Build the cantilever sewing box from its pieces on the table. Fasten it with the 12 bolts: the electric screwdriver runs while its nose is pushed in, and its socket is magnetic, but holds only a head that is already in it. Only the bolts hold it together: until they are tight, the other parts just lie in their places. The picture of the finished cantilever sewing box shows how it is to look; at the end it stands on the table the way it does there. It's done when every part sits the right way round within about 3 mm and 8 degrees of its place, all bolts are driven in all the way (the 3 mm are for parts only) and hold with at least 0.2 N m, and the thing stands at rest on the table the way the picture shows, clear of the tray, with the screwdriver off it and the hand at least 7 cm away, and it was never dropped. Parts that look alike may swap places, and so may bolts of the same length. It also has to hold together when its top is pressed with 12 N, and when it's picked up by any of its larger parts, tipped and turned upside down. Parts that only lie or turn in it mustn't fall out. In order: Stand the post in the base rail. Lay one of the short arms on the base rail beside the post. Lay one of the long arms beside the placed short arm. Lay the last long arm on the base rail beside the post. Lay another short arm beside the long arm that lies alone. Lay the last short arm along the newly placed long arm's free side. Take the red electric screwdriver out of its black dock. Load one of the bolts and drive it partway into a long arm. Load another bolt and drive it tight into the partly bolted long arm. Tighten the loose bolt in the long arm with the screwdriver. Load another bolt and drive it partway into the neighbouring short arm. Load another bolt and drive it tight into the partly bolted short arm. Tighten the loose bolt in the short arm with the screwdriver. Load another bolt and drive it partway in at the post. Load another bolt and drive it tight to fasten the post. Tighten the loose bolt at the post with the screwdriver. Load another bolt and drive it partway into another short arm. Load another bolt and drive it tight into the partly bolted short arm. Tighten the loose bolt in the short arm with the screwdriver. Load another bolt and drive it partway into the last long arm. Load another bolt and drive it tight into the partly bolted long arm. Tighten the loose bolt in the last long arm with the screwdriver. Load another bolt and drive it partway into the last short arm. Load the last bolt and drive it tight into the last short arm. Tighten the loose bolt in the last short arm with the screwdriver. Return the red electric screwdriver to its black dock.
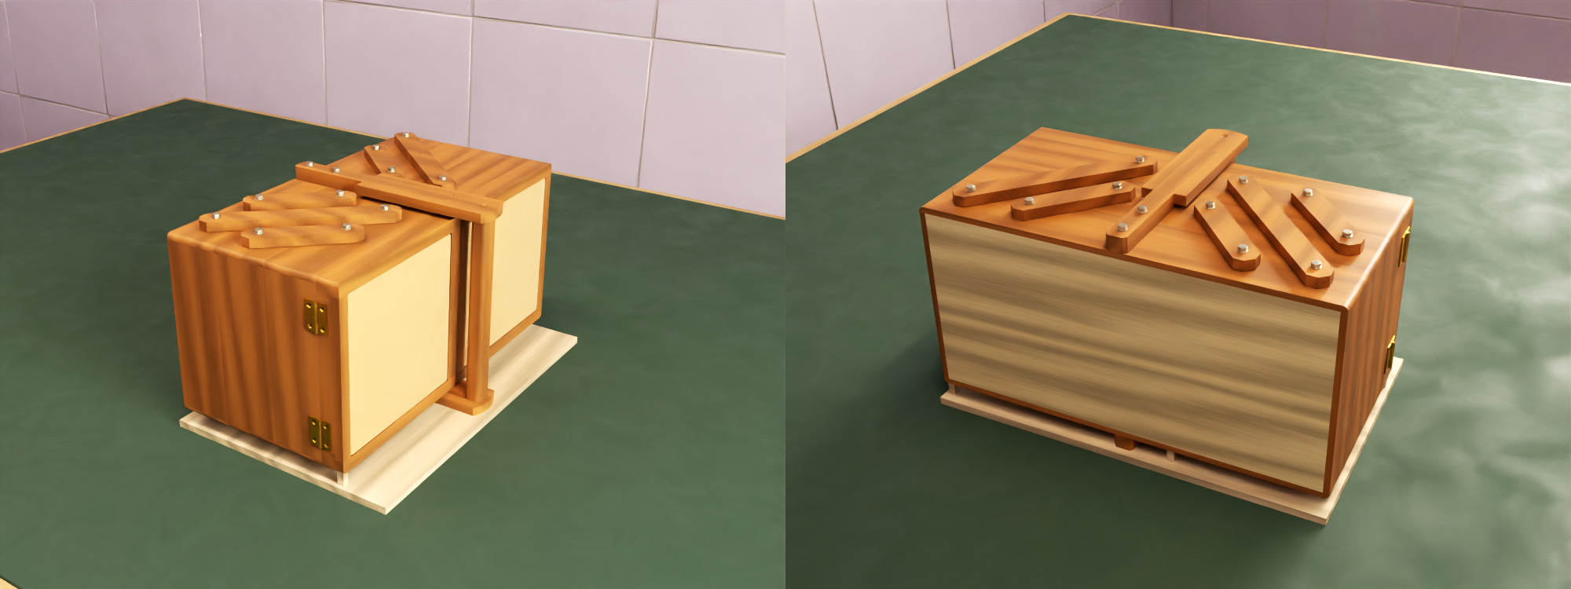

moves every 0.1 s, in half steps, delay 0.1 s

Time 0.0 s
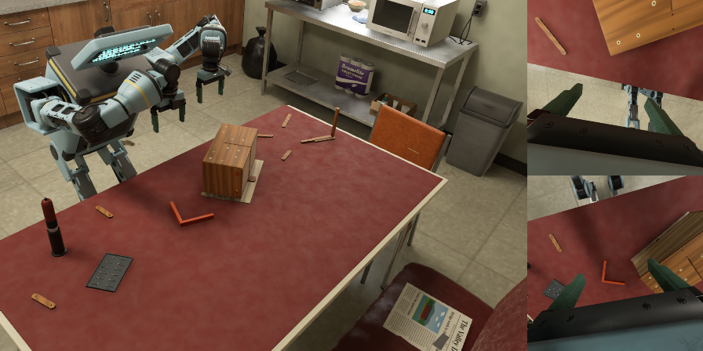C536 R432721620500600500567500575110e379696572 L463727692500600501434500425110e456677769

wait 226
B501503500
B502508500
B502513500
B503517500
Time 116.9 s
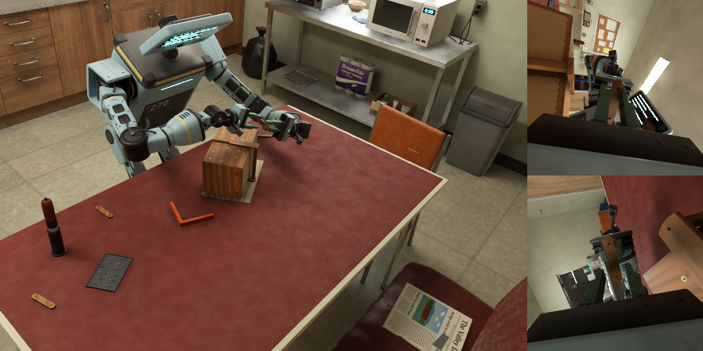C536 R516732659578534552471594481035e408725592 L522732655422466448528406519018e516762742

R512504507
hold
hold
R498500499500500500465
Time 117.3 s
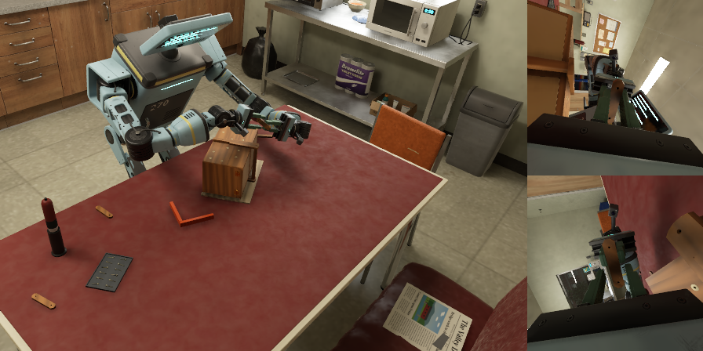C536 R519733661578534553471594481035e410726594 L522732655422466448528406519018e516762742

hold
hold
hold
hold
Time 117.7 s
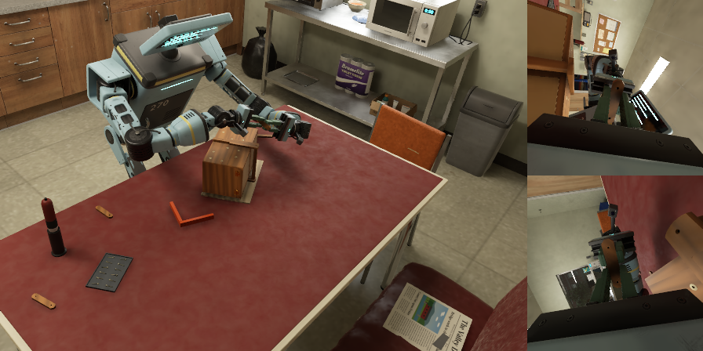C536 R519733660578535552471594481018e410726594 L522732655422466448528406519018e516762742

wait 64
L500500500500500500517
hold
hold
hold
hold
hold
hold
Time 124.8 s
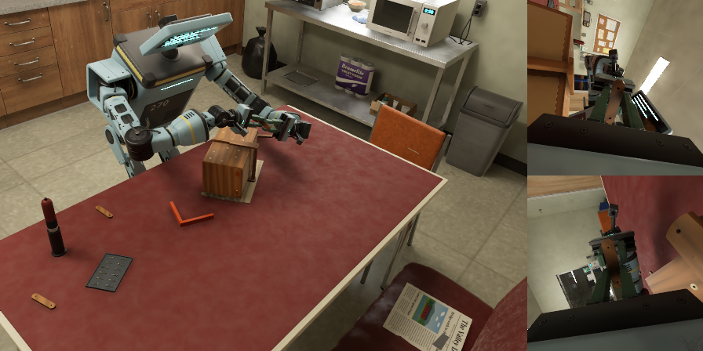C536 R519733661578534553471594481018e410726594 L522732655422466448528406519031e516762742

R500502500
L502500501
L511504506
L520510514
L530514522
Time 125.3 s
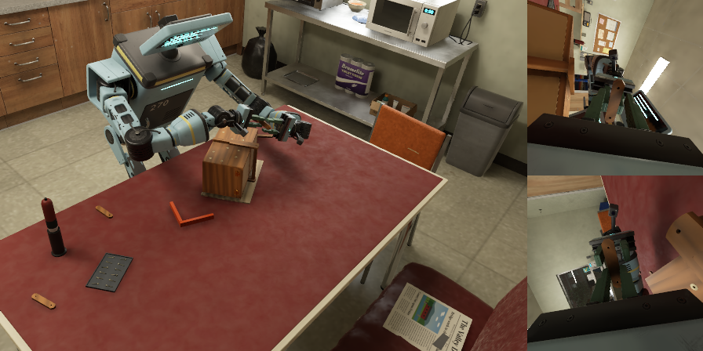C536 R519733661578534553471594481018e410726594 L523733655422466448528406519035e516762742

L538516529503500497511
R493498495 L539526545522504487500
R482494491499500502500 L535540560543506476500
R466494487492500510500 L520548578556504470500
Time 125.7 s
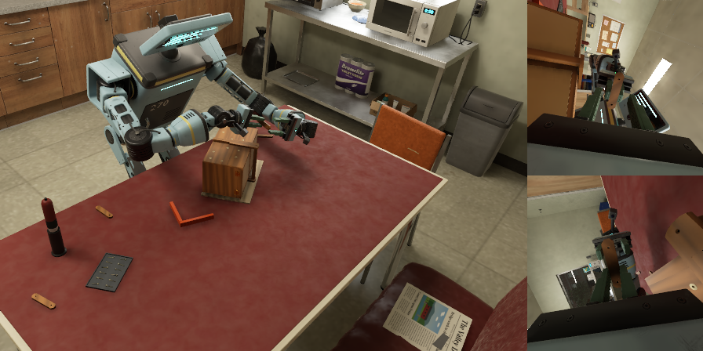C536 R519733660578534553471594481018e410726593 L529736660421469447526405516046e519758745

R452496486483500523500 L503554589564502466500
R436504495470498540500e496418488 L490556595567498463500
R425516506460496555500 L485554597567492463500e511450619
R422524515455496562500 L483552596564488466500
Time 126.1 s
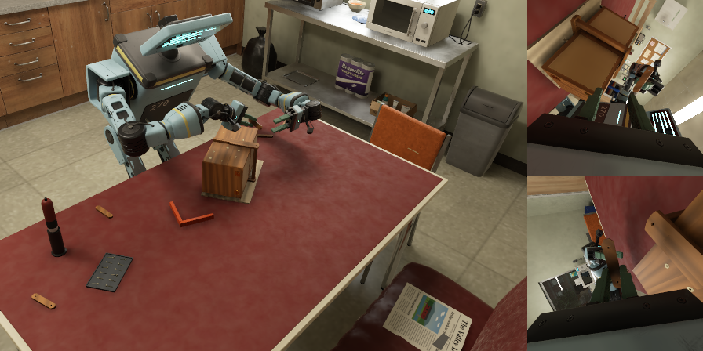C536 R508732658570553547456585469018e406716590 L532748681419520445500406466046e525751766

R423528522455496562500 L485550597560486465500
R424536525454496564500 L480556597558482464500
R431534525455496562500 L480550597557478462500
R442538519459498557500 L479550597555476461500
